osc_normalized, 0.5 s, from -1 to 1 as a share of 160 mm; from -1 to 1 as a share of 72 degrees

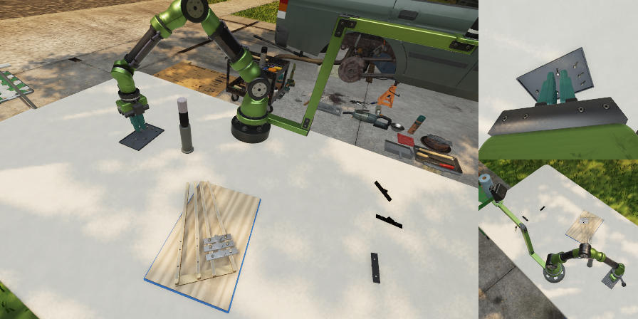R 265 -368 32, -1 0 -100, -98 20 1, 13. Camera 721 275 562, -66 -29 -69, -47 88 8

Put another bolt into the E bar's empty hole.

[-0.005, -0.026, -0.099, 0.000, 0.000, 0.000, 0.73]
